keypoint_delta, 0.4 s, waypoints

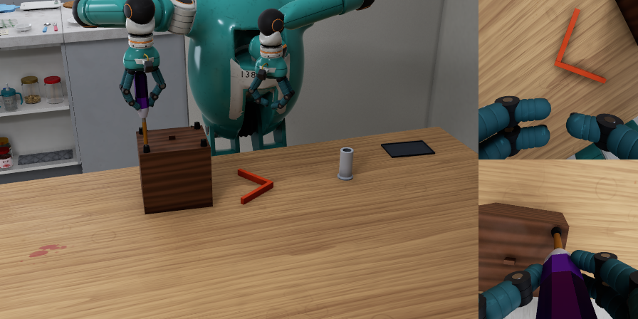R -249 567 1464, -5 100 1, -91 -4 -40, 21, tips 0 -19 145, 12 18 146, -12 20 146. L 80 636 1593, 0 100 0, -91 0 41, 11, tips 0 15 129, 12 -14 130, -12 -14 130. Base. Camera 1650, -1 45 89, 100 1 0

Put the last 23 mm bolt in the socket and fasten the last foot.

R500497500487500494513501506t500526486i500480492m500477491 L500501500505500499496500502t500500500i500500500m500500500 B500500500
